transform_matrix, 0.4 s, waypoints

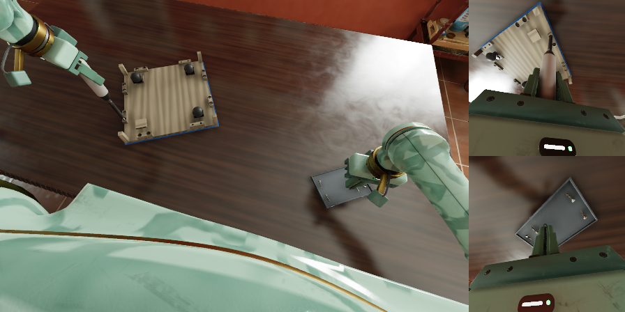R 396 -238 791, -1 0 -100, -5 100 0, 3. L 416 476 951, 30 -6 -95, 17 99 -1, 30. Base. Camera 137 18 1322, 42 13 -90, 29 -96 0
right matrix: -0.999 -0.052 -0.006 0.396 -0.052 0.999 0.004 -0.238 0.006 0.005 -1.000 0.791; gripper: 0.003
left matrix: -0.938 0.172 0.300 0.416 0.161 0.985 -0.061 0.476 -0.306 -0.010 -0.952 0.951; gripper: 0.030
base: 0.000 0.000 0.000

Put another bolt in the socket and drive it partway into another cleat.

right matrix: -0.999 -0.052 -0.004 0.396 -0.052 0.999 0.006 -0.238 0.004 0.006 -1.000 0.791; gripper: 0.005
left matrix: -0.939 0.172 0.299 0.415 0.162 0.985 -0.059 0.474 -0.304 -0.007 -0.953 0.952; gripper: 0.000
